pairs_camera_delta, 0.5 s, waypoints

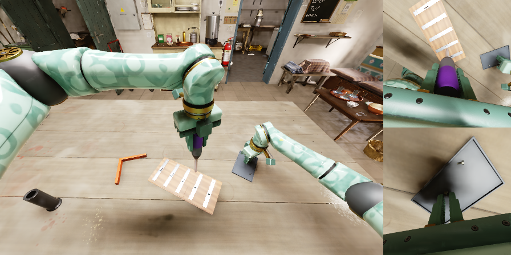R 282 168 646, -3 70 71, -88 32 -35, 10. L 15 50 382, 1 74 68, 91 -28 30, 33. Base. Camera 1339, 0 -73 -68

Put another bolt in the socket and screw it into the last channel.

R: position x=+0 y=+0 z=+1 grip=-9 | L: position x=+0 y=-1 z=-1 grip=-10 | base forward=+0 left=+0 turn_left=+0.0
